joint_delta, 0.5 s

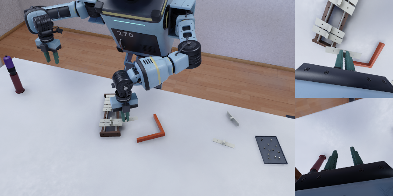R joints 98 66 -55 123 -89 107 53, 421 -330 173, 0 -1 -100, 0 100 -1, 40. L joints 122 24 -100 76 94 -82 87, 602 144 86, 0 0 -100, -59 81 0, 7. Torso joints 361. Base. Camera 1373 517 965, -70 -25 -67, -33 94 0

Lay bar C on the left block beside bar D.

R492500495500494493498500 L459359513309494503311493 T505
